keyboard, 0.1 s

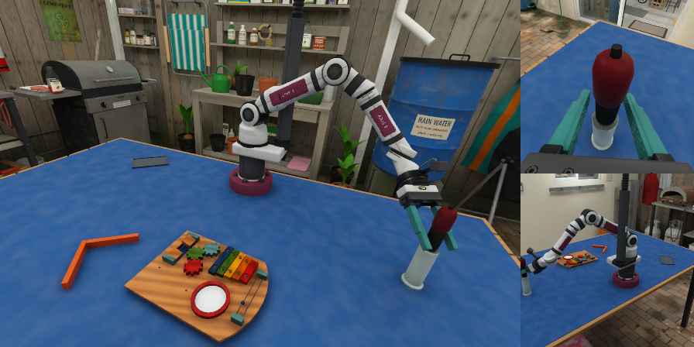R 412 347 392, 6 52 -85, -100 0 -7, 49. Camera 485, 3 46 89, 100 -7 0

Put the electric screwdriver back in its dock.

> z3
